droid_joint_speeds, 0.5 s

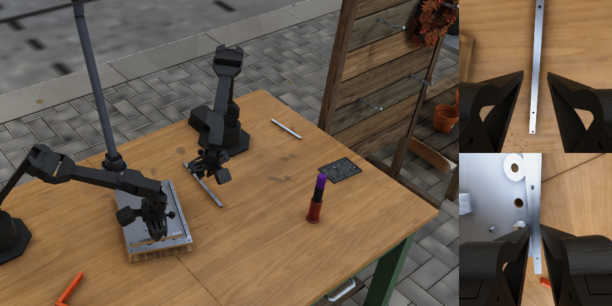R joints 47 35 64 1 81 155, 411 -93 851, -1 0 -100, 95 -31 -1, 11. L joints 47 6 119 11 67 35, 238 230 813, -26 3 -97, 11 99 0, 32. Camera 1455 -764 2194, -58 52 -63, 63 77 7

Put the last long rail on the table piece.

[0.02, 0.10, -0.05, 0.00, -0.06, 0.15, 0.99, 0.00, 0.00, 0.00, 0.00, 0.00, 0.00, 0.52]
